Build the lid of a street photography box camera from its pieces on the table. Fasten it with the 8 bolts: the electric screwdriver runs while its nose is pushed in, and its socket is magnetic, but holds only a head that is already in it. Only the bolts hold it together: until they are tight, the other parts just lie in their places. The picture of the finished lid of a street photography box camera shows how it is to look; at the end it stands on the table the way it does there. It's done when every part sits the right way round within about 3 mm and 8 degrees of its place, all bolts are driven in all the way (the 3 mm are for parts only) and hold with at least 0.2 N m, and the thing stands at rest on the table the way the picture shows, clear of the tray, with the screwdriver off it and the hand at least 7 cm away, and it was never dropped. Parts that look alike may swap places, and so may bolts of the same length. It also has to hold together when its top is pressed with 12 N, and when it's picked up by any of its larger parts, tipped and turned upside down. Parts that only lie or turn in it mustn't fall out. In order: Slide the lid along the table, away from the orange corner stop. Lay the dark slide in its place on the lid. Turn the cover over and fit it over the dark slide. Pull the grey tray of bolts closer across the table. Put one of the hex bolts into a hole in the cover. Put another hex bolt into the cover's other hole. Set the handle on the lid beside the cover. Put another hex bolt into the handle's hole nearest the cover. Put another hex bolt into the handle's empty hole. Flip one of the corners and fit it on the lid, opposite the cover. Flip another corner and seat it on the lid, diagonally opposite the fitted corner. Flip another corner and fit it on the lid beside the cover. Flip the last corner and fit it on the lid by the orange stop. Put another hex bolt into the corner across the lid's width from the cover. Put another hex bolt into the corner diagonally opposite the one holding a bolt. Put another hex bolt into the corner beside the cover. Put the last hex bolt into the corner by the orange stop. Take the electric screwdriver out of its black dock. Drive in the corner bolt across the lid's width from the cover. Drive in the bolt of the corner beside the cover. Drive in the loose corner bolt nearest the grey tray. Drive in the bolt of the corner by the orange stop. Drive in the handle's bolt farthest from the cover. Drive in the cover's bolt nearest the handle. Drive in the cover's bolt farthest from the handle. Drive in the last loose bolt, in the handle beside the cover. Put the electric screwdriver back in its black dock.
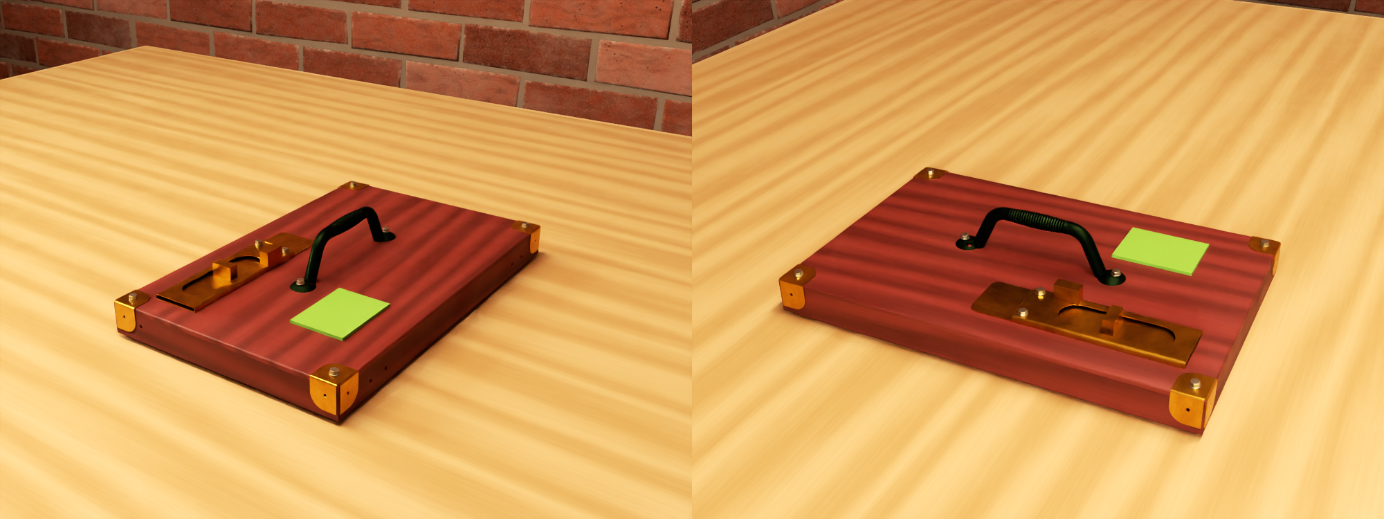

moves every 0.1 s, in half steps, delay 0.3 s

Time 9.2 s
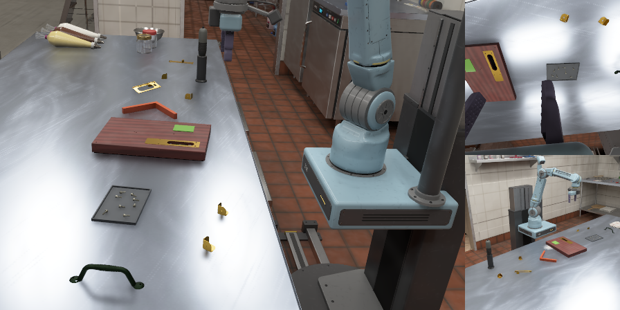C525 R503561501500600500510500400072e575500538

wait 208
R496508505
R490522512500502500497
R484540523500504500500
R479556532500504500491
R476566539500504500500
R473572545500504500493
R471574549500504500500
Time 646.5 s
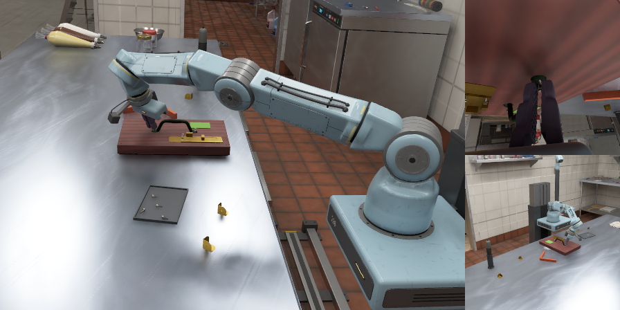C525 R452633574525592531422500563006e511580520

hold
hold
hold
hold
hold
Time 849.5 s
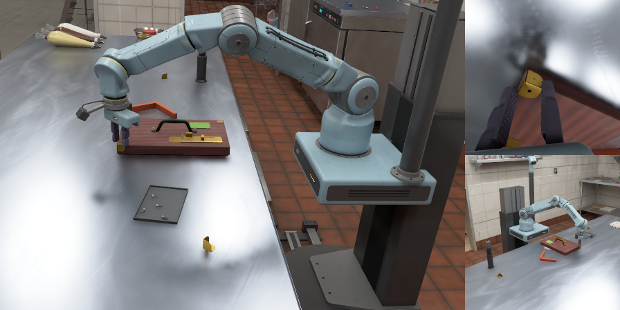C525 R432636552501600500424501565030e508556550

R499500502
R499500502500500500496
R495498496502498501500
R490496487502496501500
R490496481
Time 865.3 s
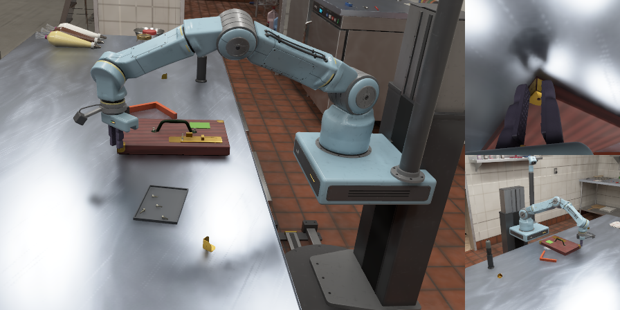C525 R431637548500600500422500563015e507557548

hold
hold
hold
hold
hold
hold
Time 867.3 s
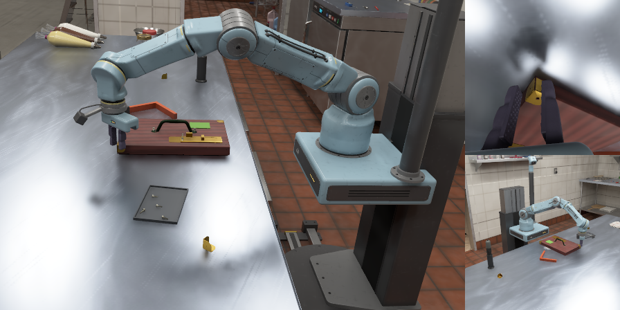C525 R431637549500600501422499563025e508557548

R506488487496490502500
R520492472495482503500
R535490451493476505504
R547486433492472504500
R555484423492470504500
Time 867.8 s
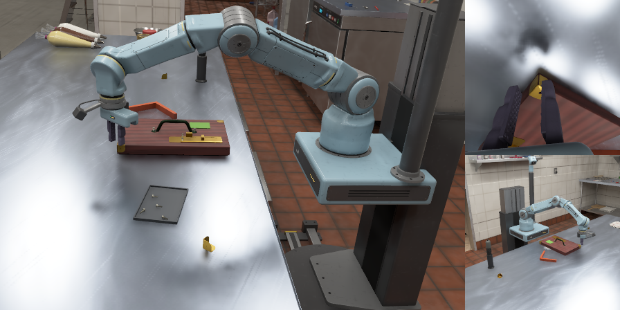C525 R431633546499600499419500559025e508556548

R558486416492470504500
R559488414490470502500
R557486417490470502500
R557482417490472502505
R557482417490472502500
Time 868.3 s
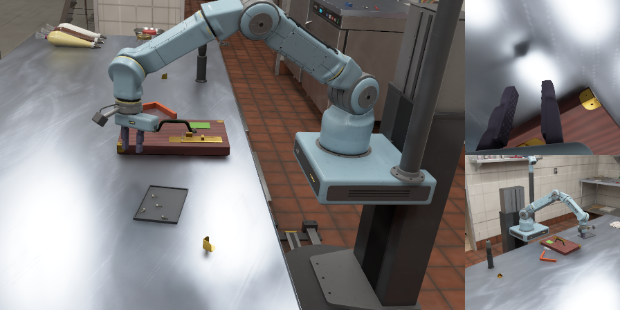C525 R445630526496599491406500534029e518543542

R558486419490472500507e526474493
R559484421490472500500
R557482420490474500500
R560484417490472500500
R558486416490472500500
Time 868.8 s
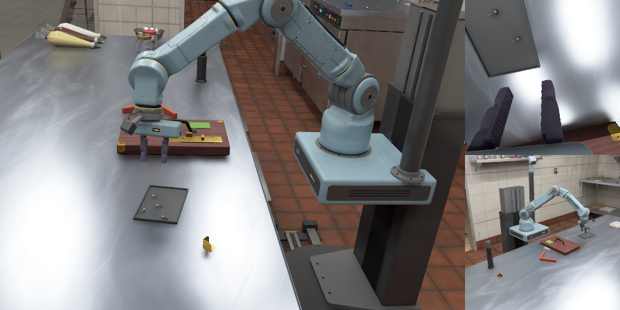C525 R461625504499598480400500508036e527535538

R557484417491472498500
R560484417491472498505
R560484417490472497500
R557484417490472497500
R558486416490470497497
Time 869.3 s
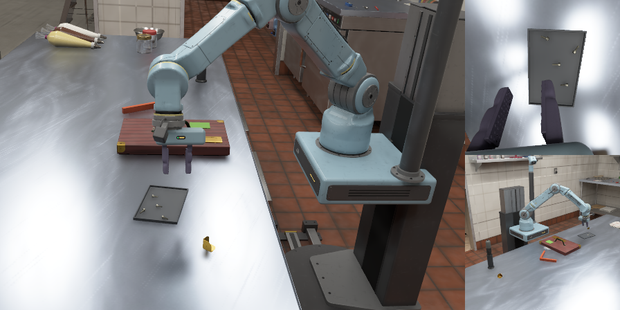C525 R477621481505596472402500481036e534532533

R557484417490468497500
R550486429491470495500
R540490445492472494500
R527494463494478495500
R515496481494486498500
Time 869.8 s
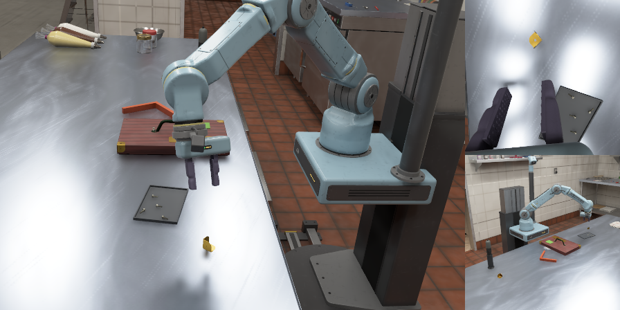C525 R493616458517593467411500454038e537534527

R505498494
hold
R500500500
hold
hold
hold
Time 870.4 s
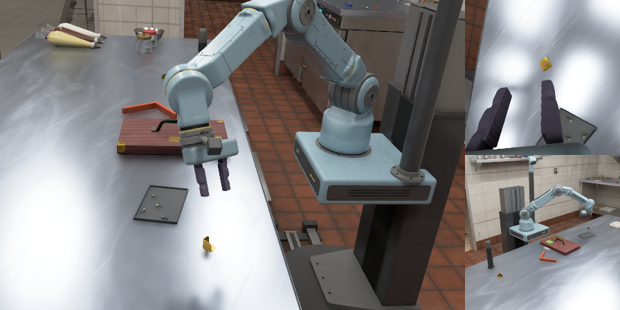C525 R498615451524591465418500442038e536537524

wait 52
R500494500
R502480501500498500500
R501470506498494499500
R500466516495486496500
R499470527494478492500
R498480537490472490500
R499492546490470490500
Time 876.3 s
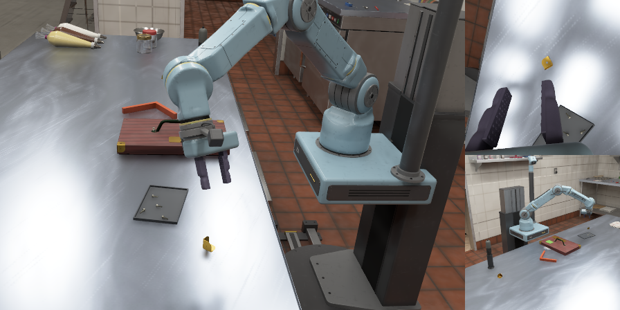C525 R498611452526590465420500439038e536536525

R500500551490470490500
R500504551490470490500
R498510553493470489500
R500514554494470488500
R501514550496474489500
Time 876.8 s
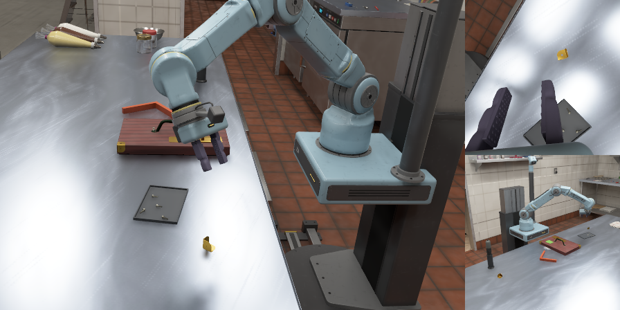C525 R498607464543584467439499421038e530535534

R500514541496478492500
R499510527498484493500
R496506517498490496500
R498504509
hold
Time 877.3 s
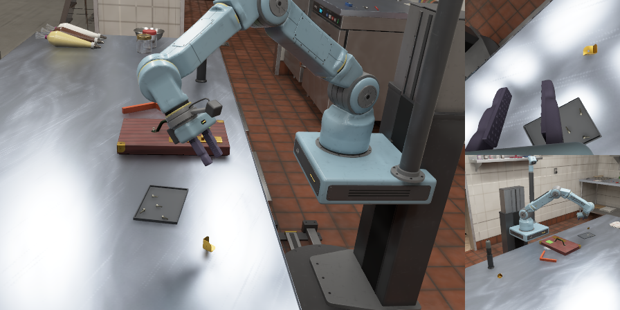C525 R498610477557578475460500408038e523538541

hold
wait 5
B500501500
B500507500
B500519500
B501532501
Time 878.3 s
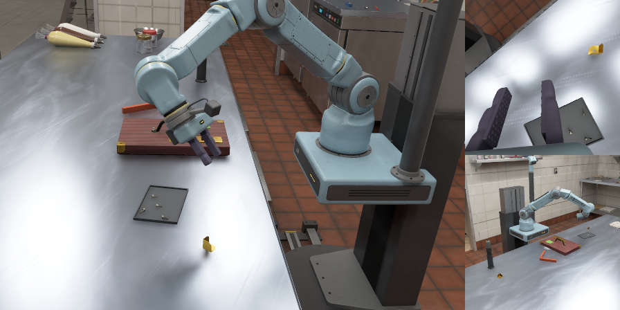C525 R497611478559577476463500407038e522539542

B501543501
B500551501
B501557501
B501560502
B500561502
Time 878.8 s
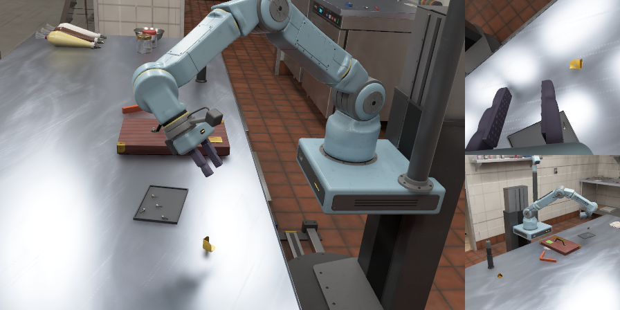C525 R499611463559577476463500407038e523539529

B501559501
B502553501
B501545501
B500535501
B500523500
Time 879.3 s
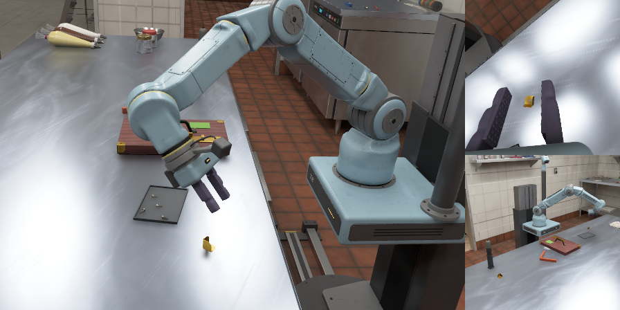C525 R503611430559577477463500407038e526539497

B500511500
hold
hold
hold
hold
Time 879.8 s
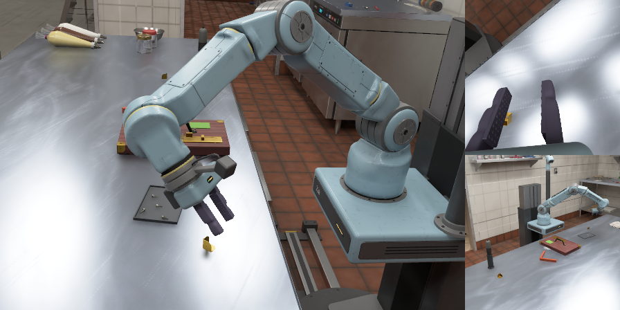C525 R504611415559577477464500407038e528539479

hold
hold
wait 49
R501502508498496499500
R499506520498490496500
R498514532498484493500
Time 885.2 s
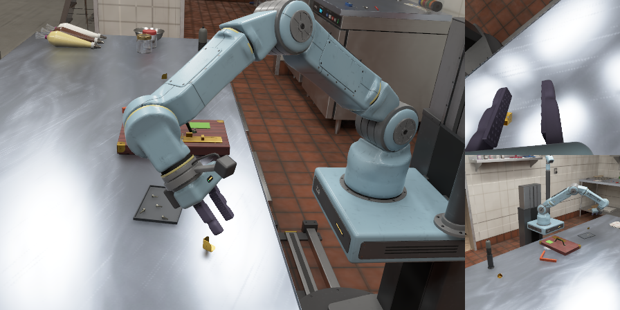C525 R504611416559577477464500407038e528539480

R497522542498478490500
R497528552497474487500
R496532556499472486500
R495534557499470486500
R494536555499470486500
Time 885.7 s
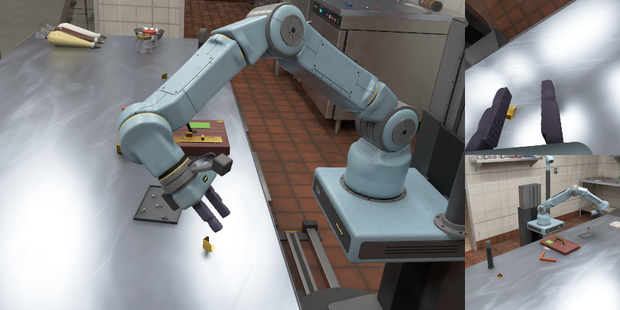C525 R504615424566573484477499403038e525542482

R494542552501470486500
R495548547503470487500
R497550536502472488500
R498550524500478490500
R501544514501486493500
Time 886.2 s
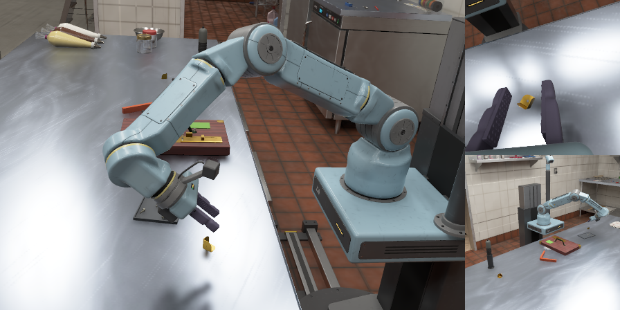C525 R503625439577564504505500400038e517552485

R501534506501494498500
R499518502
hold
hold
hold
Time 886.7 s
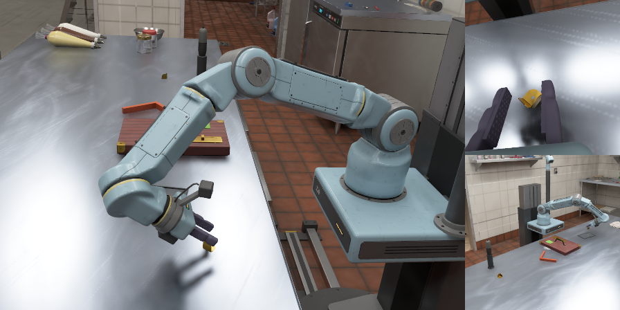C525 R502637444579559515519500402038e512563483

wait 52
R500502500
R500512500498500499500
R499524502498502499500
R499524504
R499516504
hold
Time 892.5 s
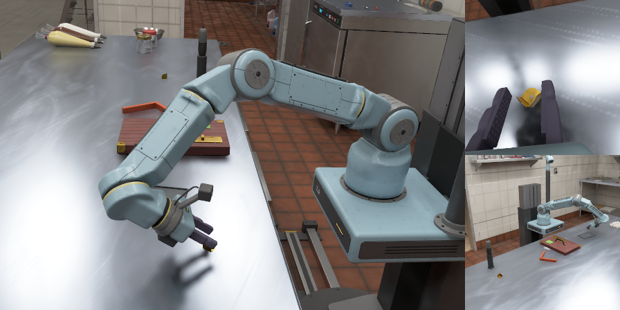C525 R502639444580559515519499402038e512564483

R499502502
R499500502498500499488
hold
hold
hold
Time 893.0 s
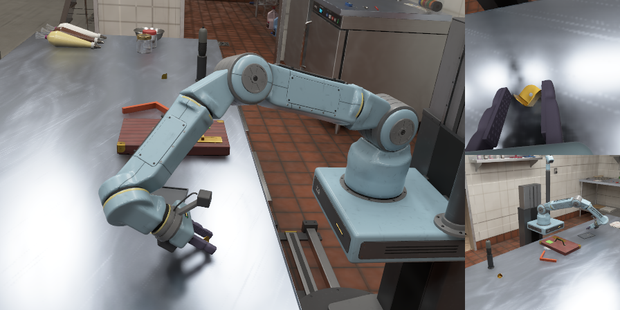C525 R502641444580559514518499402038e511566483

hold
R500500500500500500494
hold
hold
hold
hold
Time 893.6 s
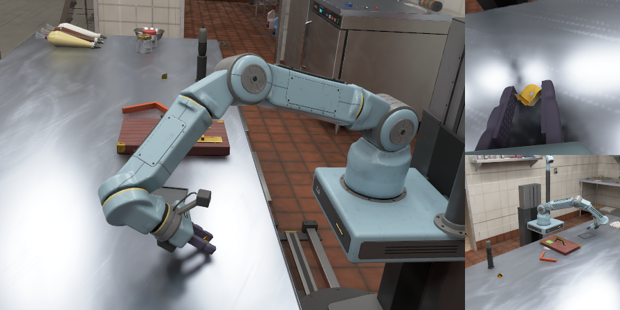C525 R502642444580558514518498402030e511567483

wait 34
R500498500
R500486500
R500472500500500503500
R501466506498494509500
R501468514496488515500
R503474531495482522500
R503478547493480528500
R504484555490478528500
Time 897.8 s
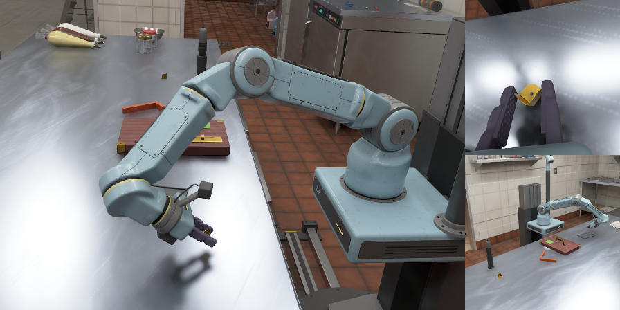C525 R502637445578561515520498402030e512562484

R506488559490476528500
R506490562489476530500
R506490562487478528500e536432550
R505494563486478527500
R505496566484478526500
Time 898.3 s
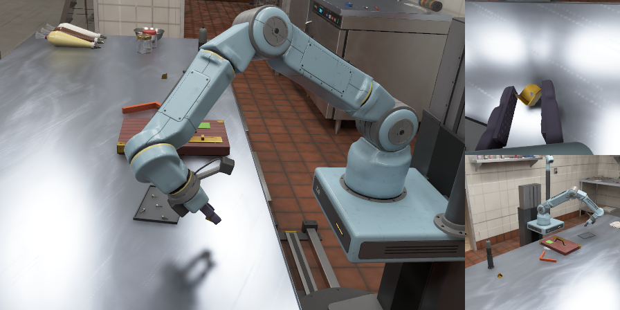C525 R503632457558578523539498408030e520542491

R505494566484478526500
R503496567483478525500
R504498565483478525500
R504500568481478523500
R505500566480478522500
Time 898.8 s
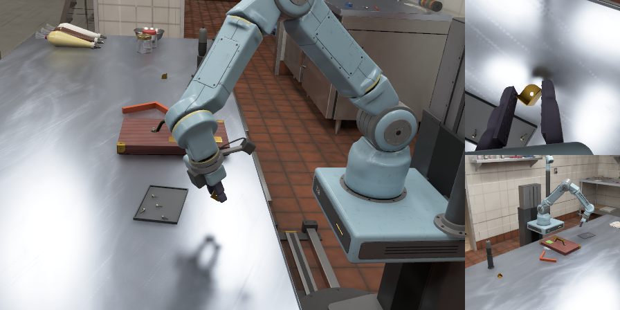C525 R505630475531593520558498418030e531525505

R505502566478478521500
R505502566477478522500
R505504566475478521500
R507506568475478518500
R507508565476478517500
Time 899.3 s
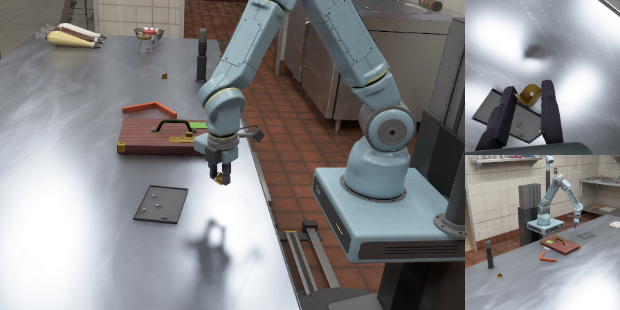C525 R506630493507600505574499433030e542514521

R505508558476478517500e519506588
R504508552476480514500
R504510549476482511500e517528609
R505514548476480511500
R505516538476482511500
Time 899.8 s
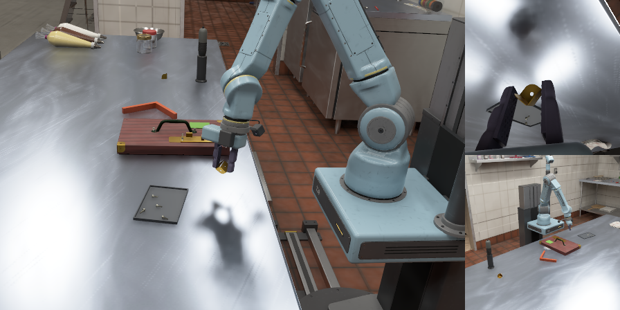C525 R508632511490598482587500451030e550513543

R503518528478484508500
R502522517485490506500
R501526506
R501520498
hold
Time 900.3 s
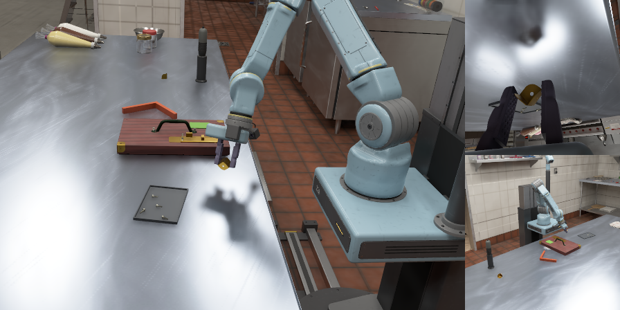C525 R509635522486590459594500466030e555524573

R500502500
hold
hold
hold
hold
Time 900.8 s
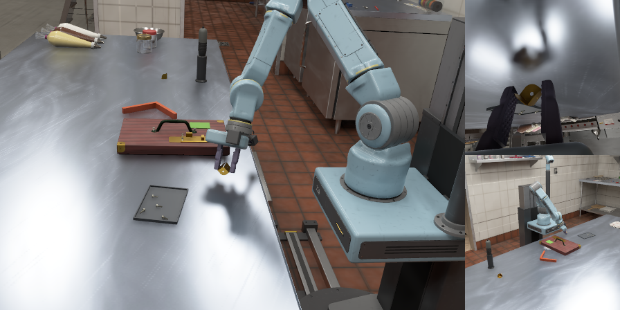C525 R509639523485589457595500468030e553528577

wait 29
R502504501
R502510501
R500512500
R500512500500498500514
R500508500500498500506
R500502500500500500500
hold
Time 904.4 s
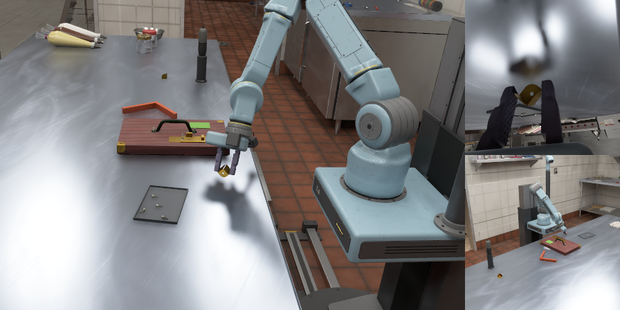C525 R510641523485589457595500468030e552529577

R500500500500500500507
R501500498
R504500498
R504500498
R503500500
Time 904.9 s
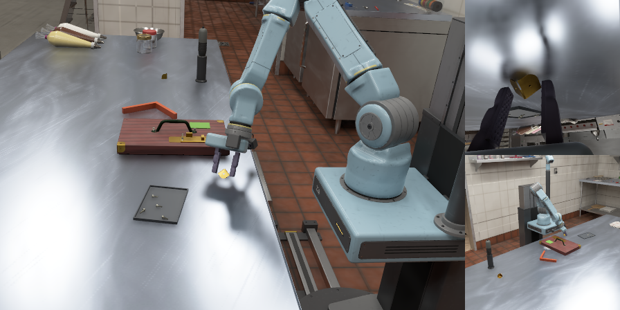C525 R510642523485589457595500468040e551530577

hold
hold
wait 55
R499490502
R499480502503500500500
R502486501508500496500
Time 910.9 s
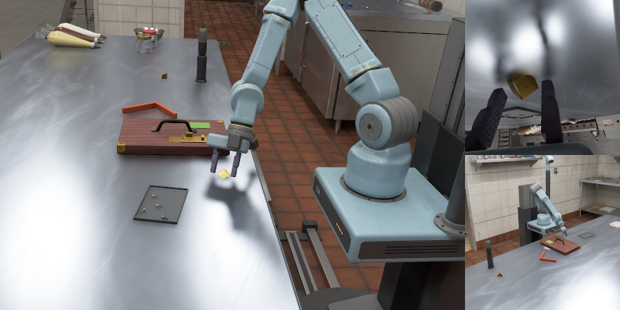C525 R510642523486589457595500468043e552530577

R501494498511500496500
R498500499517498495500
R500500500521498494500
R500500497523498493500
R500500500526498493503
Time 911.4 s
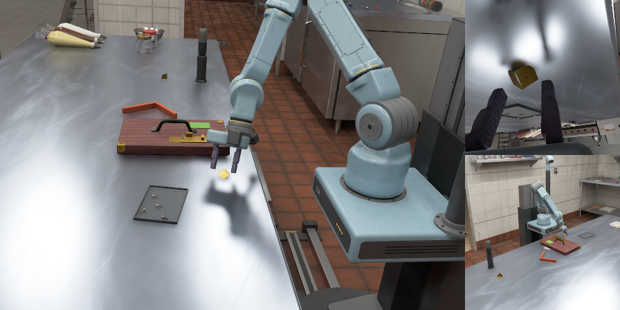C525 R510639523487591461595500468043e552525572

R498500499532498490500
R500500497534498489497e478478400
R500500497536496491500
R500500500537496489493
R500500497537498489500
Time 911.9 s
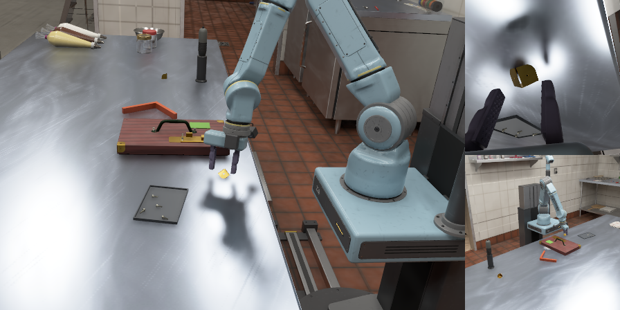C525 R510639523495598483595500470046e546517550

R500500497536498491500
R498500499535496492500
R500500500532496492500
R500500500528498491503
R500500500523498493500
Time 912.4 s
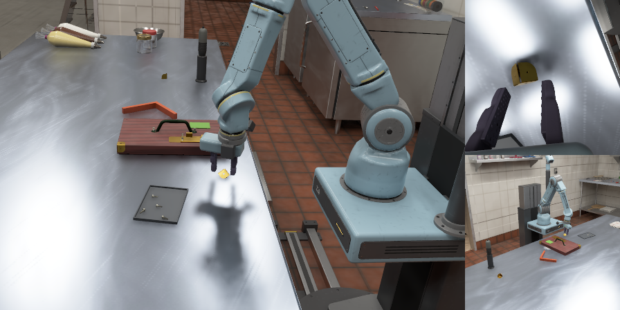C525 R510639522504599516596500473039e541515525

R500502500522498495497
R500502497522498495500
R498502499522498495500
R501500498521498494500
R501500498519498495506
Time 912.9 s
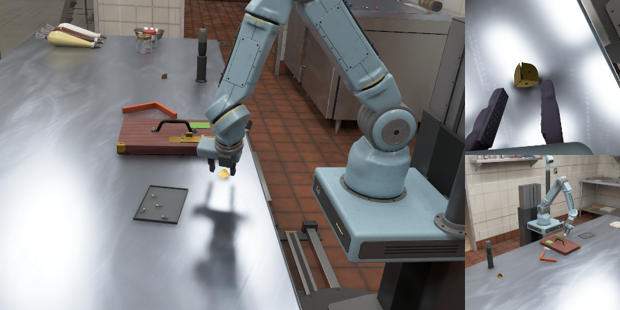C525 R510639522510591540597500475042e537519512

R498500499518498497500
R500500500517498495500
R500500500517500495500
R501500498517500495500
R501500498515498497500
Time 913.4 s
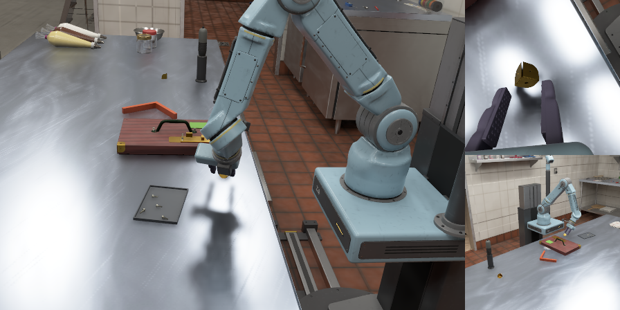C525 R510640521513581557597501477038e534523503

R500500500515498497500
R498500499515498497500
R498500499514498496500
R500500500513500497500
R500502500513500497500
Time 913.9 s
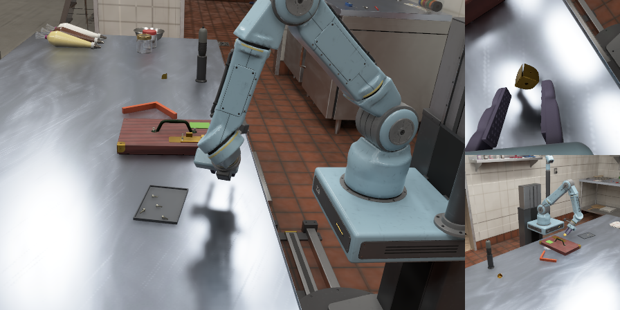C525 R510639521516571569597500478038e531527496

R500502500513498497500
R500500500511498499500
R500500500510500498500
hold
hold
